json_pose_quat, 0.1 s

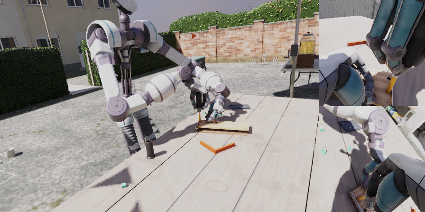R 506 80 907, -6 -8 -99, 71 70 -10, 25, tips 22 36 153, 33 80 154, 8 82 153. L 551 97 805, -45 -45 -77, -71 71 0, 0, tips 24 -51 132, 28 -66 135, 9 -55 86. Base. Camera 1133 -1066 1352, -61 73 -31, 78 61 -11
{"right": {"position": [0.506, 0.080, 0.907], "rotation": [0.014, -0.384, -0.922, 0.050], "gripper": 0.025, "thumb": [0.022, 0.036, 0.153], "index": [0.033, 0.080, 0.154], "middle": [0.008, 0.082, 0.153]}, "left": {"position": [0.551, 0.097, 0.805], "rotation": [0.316, 0.359, -0.869, 0.130], "gripper": 0.000, "thumb": [0.024, -0.051, 0.132], "index": [0.028, -0.066, 0.135], "middle": [0.009, -0.055, 0.086]}, "base": [0.000, 0.000, 0.000]}

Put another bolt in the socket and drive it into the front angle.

{"right": {"position": [0.505, 0.080, 0.901], "rotation": [0.013, -0.384, -0.922, 0.049], "gripper": 0.010, "thumb": [0.023, 0.062, 0.144], "index": [0.032, 0.069, 0.151], "middle": [0.008, 0.069, 0.147]}, "left": {"thumb": [0.025, -0.051, 0.132], "index": [0.028, -0.065, 0.135], "middle": [0.009, -0.055, 0.085]}}
